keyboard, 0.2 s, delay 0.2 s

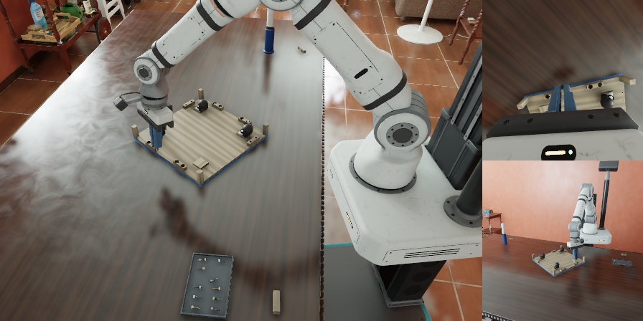R -232 676 796, -9 99 -8, -63 1 78, 5. Base. Camera 776, 0 68 73, 100 0 0

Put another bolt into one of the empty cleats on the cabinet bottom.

> a10 w23 k3 q3 j3 x1
